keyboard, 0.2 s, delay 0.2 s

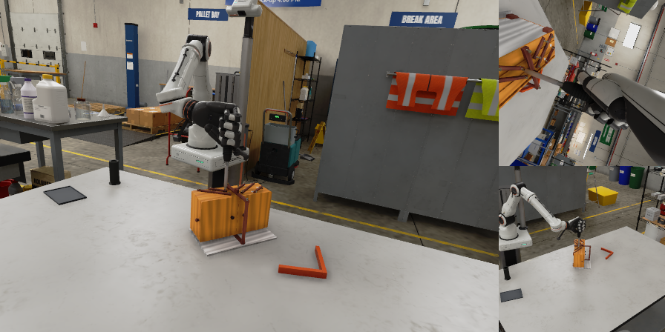R -20 193 780, 41 33 -85, 90 -1 43, 0, tips 92 136 113, 31 50 89, 8 51 79, -17 52 69, -42 62 70. Base. Camera 503, 3 30 95, 100 -10 0

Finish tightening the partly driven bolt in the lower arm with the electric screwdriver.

> f6 s2
